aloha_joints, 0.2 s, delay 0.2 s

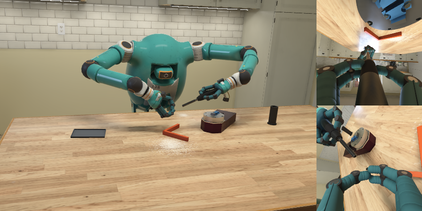R joints 84 62 -59 87 128 -53 75, 566 -67 90, 0 82 -57, 63 -45 -64, 0, tips 0 -5 128, 12 5 130, -12 6 129. L joints 104 69 -88 86 -11 47 -1, 576 67 158, 1 -92 -40, 100 2 -1, 19, tips 0 20 129, 12 -17 130, -12 -14 130. Torso joints 384. Base. Camera 1915 -524 527, -92 26 -28, 26 97 4
[1.816, 1.197, -1.528, 1.502, -0.199, 0.812, -0.012, 0.15, 0.000, 0.020, 0.129, 0.012, -0.017, 0.130, -0.012, -0.014, 0.130, 1.466, 1.081, -1.036, 1.521, 2.233, -0.919, 1.306, 0.00, 0.000, -0.005, 0.128, 0.012, 0.005, 0.130, -0.012, 0.006, 0.129, 0.384, 0.000, 0.000, 0.000]

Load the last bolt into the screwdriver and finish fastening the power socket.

[1.818, 1.198, -1.529, 1.503, -0.200, 0.811, -0.010, 0.03, 0.000, 0.007, 0.123, 0.012, -0.002, 0.121, -0.012, -0.006, 0.126, 1.465, 1.130, -1.021, 1.529, 2.240, -0.962, 1.302, 0.00, 0.000, -0.005, 0.128, 0.012, 0.006, 0.130, -0.012, 0.007, 0.129, 0.385, 0.000, 0.000, 0.000]
